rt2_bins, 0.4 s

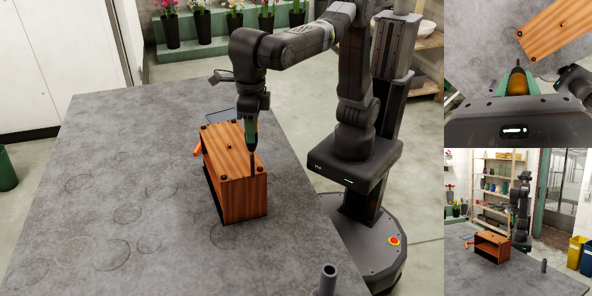R 593 -30 349, 1 0 -100, -86 -52 -1, 32. Base. Camera 1167 478 867, -55 -60 -59, -69 72 -8

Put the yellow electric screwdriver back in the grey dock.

0 140 200 129 127 128 158 255 128 128 128
